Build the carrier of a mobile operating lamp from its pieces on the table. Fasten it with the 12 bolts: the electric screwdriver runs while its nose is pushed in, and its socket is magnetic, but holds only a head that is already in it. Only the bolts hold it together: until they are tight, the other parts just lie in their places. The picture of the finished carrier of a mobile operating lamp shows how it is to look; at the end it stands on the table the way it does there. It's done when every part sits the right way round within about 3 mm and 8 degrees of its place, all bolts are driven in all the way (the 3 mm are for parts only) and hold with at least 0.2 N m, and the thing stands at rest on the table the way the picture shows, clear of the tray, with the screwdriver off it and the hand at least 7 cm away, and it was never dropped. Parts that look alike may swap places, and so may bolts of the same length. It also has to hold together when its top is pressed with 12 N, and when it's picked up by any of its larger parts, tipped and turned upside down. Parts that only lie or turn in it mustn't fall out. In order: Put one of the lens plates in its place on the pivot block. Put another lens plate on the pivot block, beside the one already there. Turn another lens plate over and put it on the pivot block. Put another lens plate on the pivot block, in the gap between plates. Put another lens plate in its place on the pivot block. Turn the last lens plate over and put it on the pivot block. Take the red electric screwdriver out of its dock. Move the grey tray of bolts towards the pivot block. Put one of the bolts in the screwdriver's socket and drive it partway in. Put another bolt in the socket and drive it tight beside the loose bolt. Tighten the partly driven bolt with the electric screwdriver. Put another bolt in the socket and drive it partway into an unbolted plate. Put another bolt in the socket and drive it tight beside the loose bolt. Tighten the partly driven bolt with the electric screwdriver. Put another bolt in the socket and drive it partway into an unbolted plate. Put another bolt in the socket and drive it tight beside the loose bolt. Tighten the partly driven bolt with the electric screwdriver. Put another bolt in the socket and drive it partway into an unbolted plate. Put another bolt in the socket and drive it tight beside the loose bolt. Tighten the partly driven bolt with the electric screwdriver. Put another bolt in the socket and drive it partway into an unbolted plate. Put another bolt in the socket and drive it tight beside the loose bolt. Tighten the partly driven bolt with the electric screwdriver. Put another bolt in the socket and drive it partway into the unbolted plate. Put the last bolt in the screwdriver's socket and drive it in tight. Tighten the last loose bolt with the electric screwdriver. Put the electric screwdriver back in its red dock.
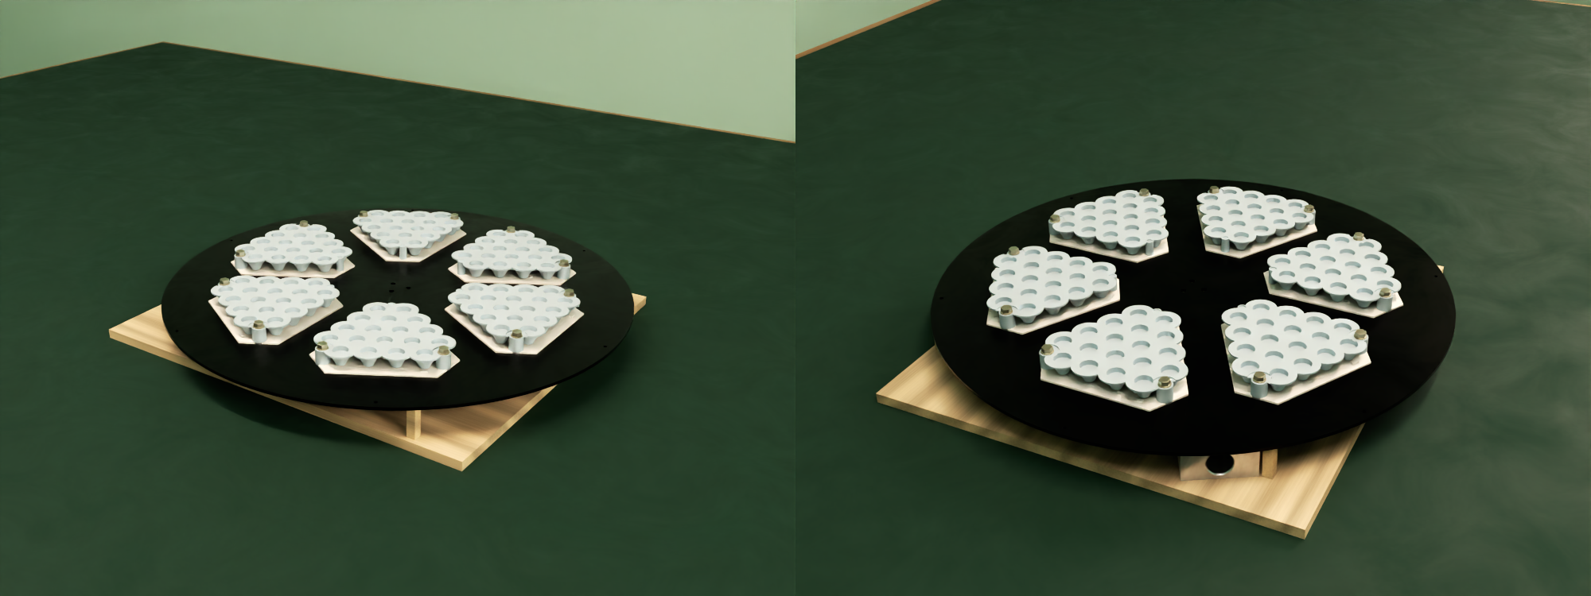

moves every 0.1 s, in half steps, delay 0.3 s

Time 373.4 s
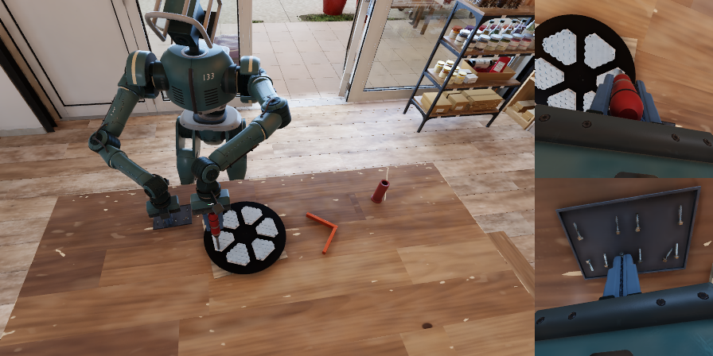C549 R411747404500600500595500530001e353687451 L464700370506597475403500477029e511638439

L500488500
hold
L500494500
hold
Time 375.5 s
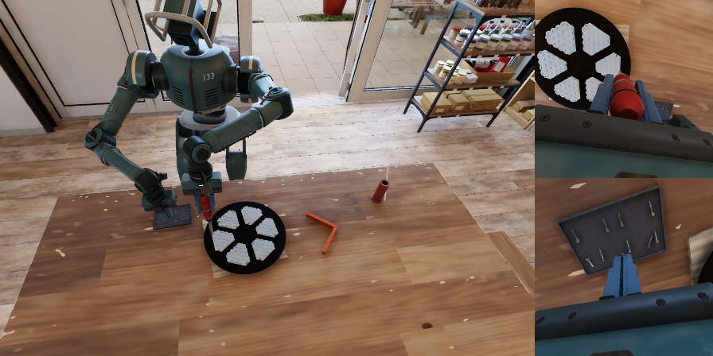C549 R414737405512599504598487515001e349686452 L458689378504597475401500486029e512630442

R524486507533544462500 L442464563500534500500
R522486508535540464500 L441472561498532500500
R520484508538538468500 L444480555498528500500e480480502
R522484508542536469500 L459490539500520500500
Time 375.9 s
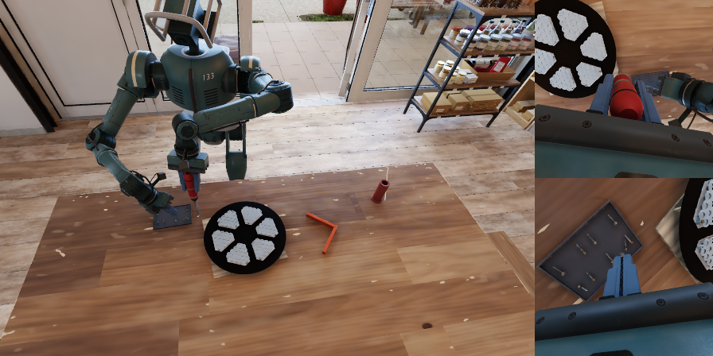C549 R420734406546588512586458470001e346692457 L443681395496597475401500515029e512626443

R522482508546534466500 L475500526500512500500
R522482508550530465500 L490506512500506500500
R520480508552526467500e519534521 L497506505
R520482506555524468500
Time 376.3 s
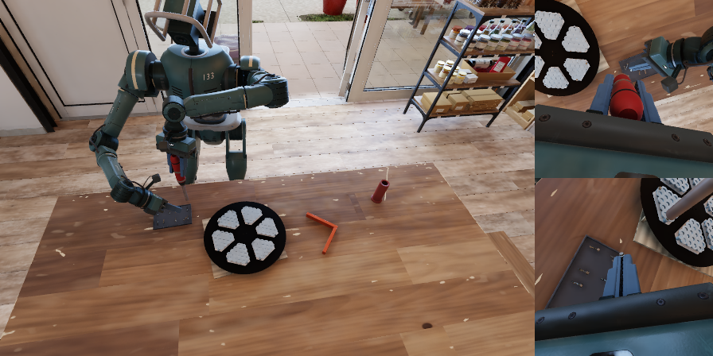C549 R424730407571568516560453435001e345698462 L431676406491597476406500535029e508622444

R518482507555520468500
R514482507549514471500
R511486506540510477500
R509490502529506484500
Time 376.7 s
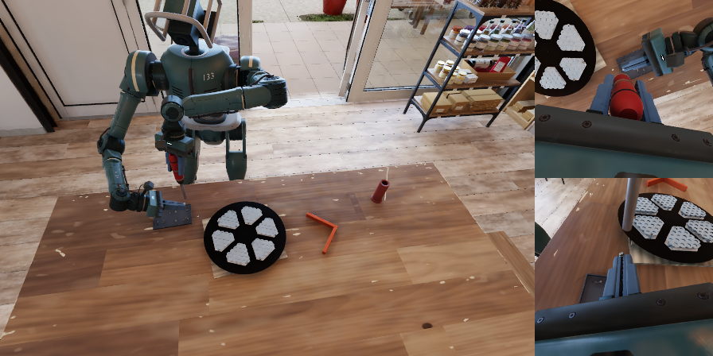C549 R429726409590539520533473409001e348705466 L430678408490597476407500538029e507622444

R504494501516504490500
R500498502507502496500
hold
R500500500
